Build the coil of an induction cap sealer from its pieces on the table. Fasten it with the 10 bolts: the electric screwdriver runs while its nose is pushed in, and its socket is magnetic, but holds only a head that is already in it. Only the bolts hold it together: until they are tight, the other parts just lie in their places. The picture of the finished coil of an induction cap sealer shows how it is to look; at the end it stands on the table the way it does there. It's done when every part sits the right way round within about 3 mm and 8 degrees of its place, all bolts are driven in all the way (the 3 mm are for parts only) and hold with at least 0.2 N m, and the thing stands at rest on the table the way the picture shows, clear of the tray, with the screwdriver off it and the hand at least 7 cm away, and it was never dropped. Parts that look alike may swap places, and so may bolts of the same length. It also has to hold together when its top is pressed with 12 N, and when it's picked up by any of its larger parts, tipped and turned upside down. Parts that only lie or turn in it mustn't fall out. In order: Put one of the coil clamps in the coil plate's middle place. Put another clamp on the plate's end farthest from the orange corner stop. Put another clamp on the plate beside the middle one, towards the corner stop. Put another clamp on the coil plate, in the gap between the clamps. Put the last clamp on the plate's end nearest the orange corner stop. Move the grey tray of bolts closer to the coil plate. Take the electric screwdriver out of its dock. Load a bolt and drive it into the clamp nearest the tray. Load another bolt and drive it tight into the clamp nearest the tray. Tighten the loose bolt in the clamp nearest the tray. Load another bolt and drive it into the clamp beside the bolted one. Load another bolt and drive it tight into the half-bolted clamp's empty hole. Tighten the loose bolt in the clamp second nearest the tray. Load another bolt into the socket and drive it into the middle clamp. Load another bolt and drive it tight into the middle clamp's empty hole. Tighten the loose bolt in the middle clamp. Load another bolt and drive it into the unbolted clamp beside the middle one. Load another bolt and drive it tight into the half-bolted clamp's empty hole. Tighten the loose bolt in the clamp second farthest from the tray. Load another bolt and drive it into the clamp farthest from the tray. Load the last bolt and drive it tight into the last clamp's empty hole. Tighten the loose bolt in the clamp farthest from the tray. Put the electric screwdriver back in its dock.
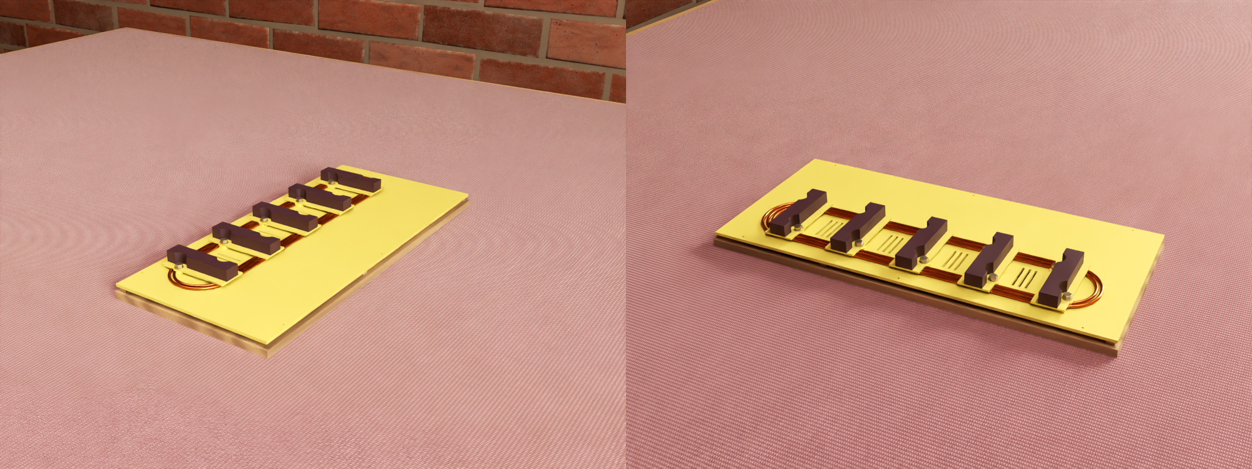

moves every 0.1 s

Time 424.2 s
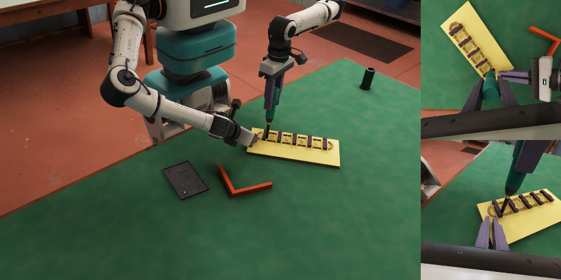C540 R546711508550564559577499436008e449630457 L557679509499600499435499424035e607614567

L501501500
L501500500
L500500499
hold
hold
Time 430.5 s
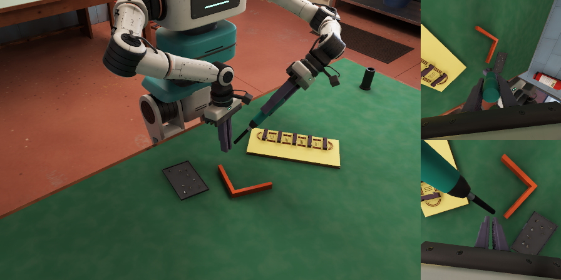C540 R520704482508599493434500425008e455606453 L548669486434571475459438433035e607632576

R485502493506535506500e495503500
R485502493506535506500
R486501493507535504500
R486502494508535503500
R488501494508535502500e480502500
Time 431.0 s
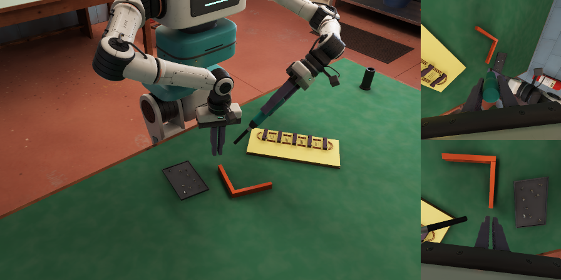C540 R512705479498600505401499483008e449608453 L548669486434570475460438432035e607631577

R488500495508535501500
R489500494508535499500
R489500493508535498500
R489500493508535497500
R490500493507534497500
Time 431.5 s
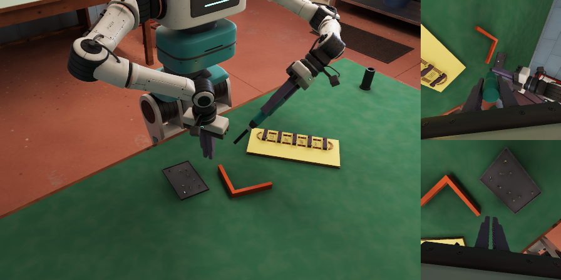C540 R505705475509598518412499548008e432610455 L548669486434570475460438432035e607631576

R491500493506534496500
R491500491506535495500
R491500491505535493500
R491500490504534493500
R489502489504532493500
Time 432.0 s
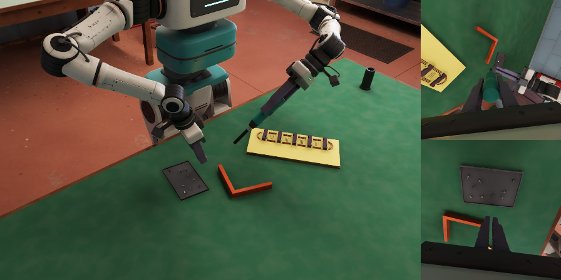C540 R501705471529594515455500589008e413611462 L548669486434570475460438432035e607631576

R487505488503528494500
R486507488501521495500
R487509489500514497500
R489509491500507498500
R492507493
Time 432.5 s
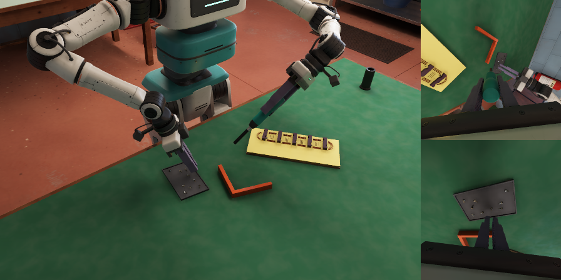C540 R494709465541591505489500599008e402611468 L548669486434570475460438432035e607631576

R496504497500501500500
hold
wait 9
R499500500
hold
hold
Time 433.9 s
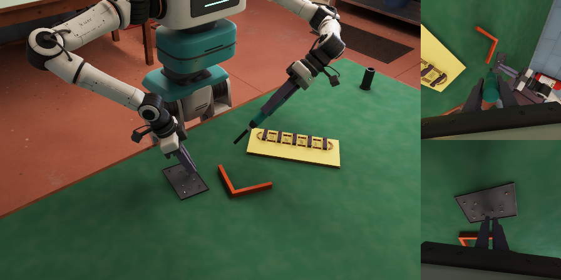C540 R493710464541591505489500599008e402611469 L548669486434570475460438432035e607631576

R500500500
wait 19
R500501500500499501500
R500502500500499503500
R501504500499499505500
R500506500499499506500
R500507500499499506500
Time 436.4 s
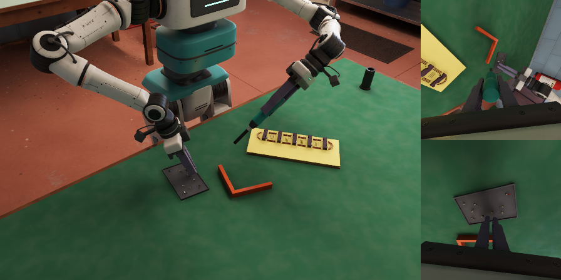C540 R493712464535594505487500599008e405612466 L548669486434570475460438432035e607631576

R500508500499499505500
R500507500500499504500
R499506500
R500504501
R500503501
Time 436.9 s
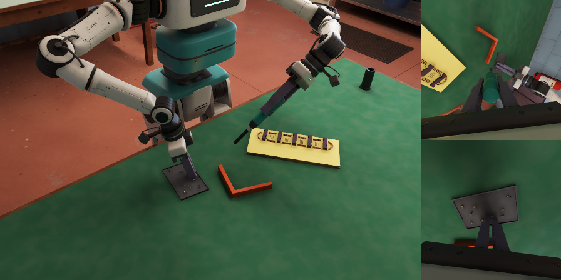C540 R493715464529596505486499599008e409613464 L548669486434570475460438432035e607631576

R500502500
hold
R500502500500500500497
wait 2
L500499500
R500502500500500500497
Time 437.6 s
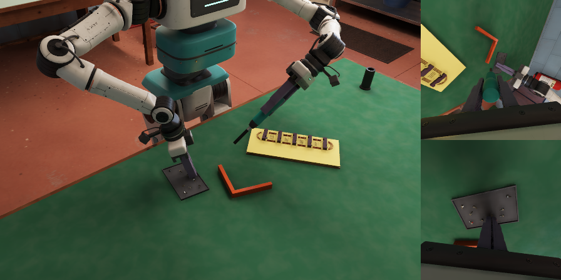C540 R493715464529596504486500599002e409613464 L548669486434570475460438432035e607631576

hold
hold
R500502500500500500505
hold
hold
hold
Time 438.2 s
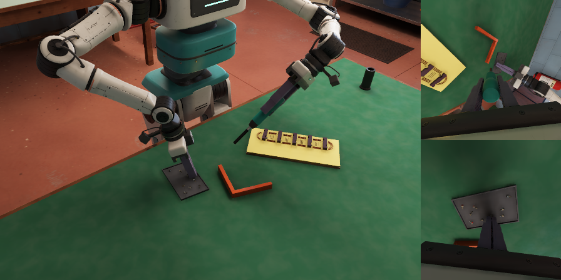C540 R493715464529596504486500599002e409614464 L548669486434570475460438432035e607631576

hold
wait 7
R499501500
R499498501
R499495501500498500500
R500490501500494501500
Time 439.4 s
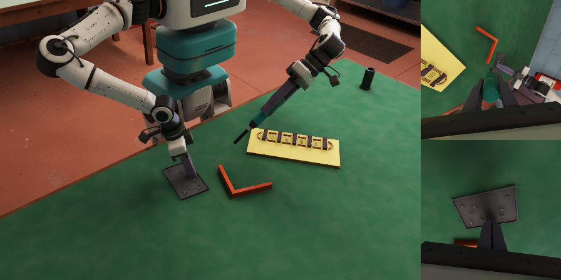C540 R493714464529596505485500599002e409613464 L548669486434570475460438432035e607631576

R500488501500487502500
R500489502499478504500
R499491503498470505500
R498493503497462506500
R498495503496457506500
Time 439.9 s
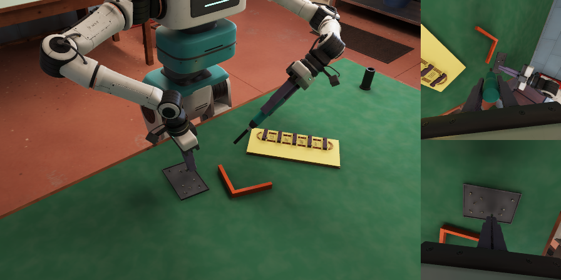C540 R492709465517598513442499581002e413612462 L548669486434570475460438432035e607631576

R498496501495456505500
R498496501494456504500
R499495501493455503500 L499499500
R500495500492455502500e514495494 L496499499
R501496500492455501500 L492499498
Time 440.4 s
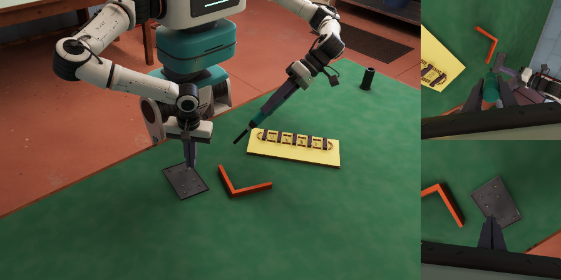C540 R492706466500600508401499510002e422611458 L548669486434570475460438432035e607631576

R501496500493456499500 L488499497
R501496500493456498500 L483500495
R502495500493455497500e496494501 L479500493
R503495500494455496500 L477500492
R504495500495456495500 L476499492500500501500
